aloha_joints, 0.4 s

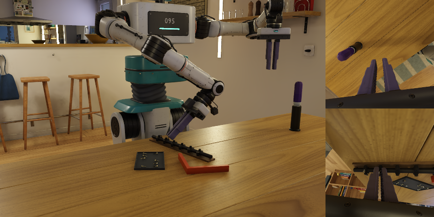R joints 73 -9 -119 76 -91 105 11, 305 -89 35, -15 -69 -71, 98 -18 -3, 6. L joints 76 82 -59 116 -84 106 4, 359 400 286, 0 0 -100, -50 -87 0, 15. Torso joints 401. Base. Camera 1261 -707 379, -84 51 -20, 52 86 0
[1.319, 1.434, -1.027, 2.032, -1.470, 1.846, 0.079, 0.12, 1.267, -0.162, -2.075, 1.322, -1.590, 1.833, 0.195, 0.05, 0.401, 0.000, 0.000, 0.000]

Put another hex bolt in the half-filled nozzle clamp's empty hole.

[1.319, 1.434, -1.027, 2.032, -1.470, 1.846, 0.079, 0.12, 1.259, -0.166, -2.080, 1.312, -1.595, 1.828, 0.192, 0.00, 0.401, 0.000, 0.000, 0.000]
